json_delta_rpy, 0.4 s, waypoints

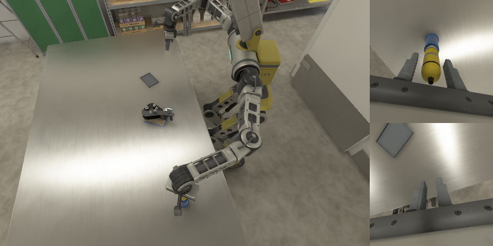R 463 -230 932, 17 2 -98, 13 -99 0, 20. L 336 668 912, -2 -3 -100, 94 -35 -1, 50. Base. Camera 321 879 1743, 2 -55 -83, -100 -2 0

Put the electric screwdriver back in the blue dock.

{"right": {"position": {"x": -0.1, "y": 0.0, "z": -0.2}}, "left": {"position": {"x": 0.2, "y": 0.9, "z": 51.2}, "rotation": {"roll": 0.4, "pitch": -0.1, "yaw": 0.0}}, "base": {"forward": 0.0, "left": 0.1, "turn_left": 0.0}}
